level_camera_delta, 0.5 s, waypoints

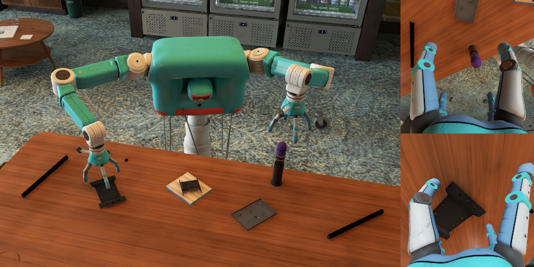R -392 1114 1262, 0 100 1, 90 0 44, 120, tips 0 -67 123, 95 0 110, 0 66 124, -96 0 109. L 334 853 1226, 0 100 0, -100 0 -8, 126, tips 0 73 123, 73 0 123, 0 -73 123, -73 0 123. Base. Camera 1156, 0 58 81, 100 -1 0

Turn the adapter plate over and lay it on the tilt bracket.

R499533500500501501501t500500500i501500499m500500500r500500500 L500500500 B500500500
